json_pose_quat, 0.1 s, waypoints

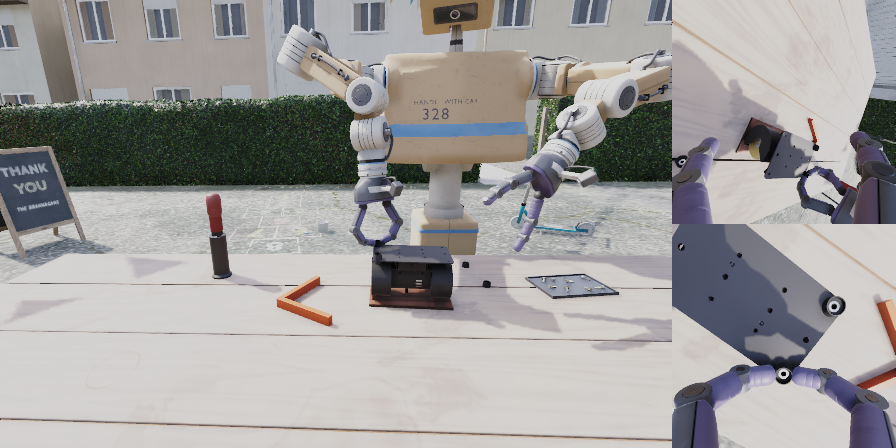R 428 -240 103, 12 7 -99, 50 -87 0, 13, tips 0 -15 130, 0 14 130. L 513 -14 178, 32 -63 -70, 39 -59 71, 126, tips 0 75 146, 0 -74 147. Base. Camera 1150 -287 366, -96 -6 -28, -5 100 -2
{"right": {"position": [0.428, -0.240, 0.103], "rotation": [0.020, -0.963, -0.259, -0.068], "gripper": 0.013, "thumb": [0.000, -0.015, 0.130], "index": [0.000, 0.014, 0.130]}, "left": {"position": [0.513, -0.014, 0.178], "rotation": [0.378, 0.887, 0.254, 0.074], "gripper": 0.126, "thumb": [0.000, 0.075, 0.146], "index": [0.000, -0.074, 0.147]}, "base": [0.000, 0.000, 0.000]}

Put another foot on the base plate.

{"right": {"position": [0.428, -0.239, 0.103], "gripper": 0.010, "thumb": [0.000, -0.014, 0.130], "index": [0.000, 0.012, 0.130]}, "left": {"position": [0.514, -0.014, 0.181]}, "base": [0.000, 0.001, 0.000]}
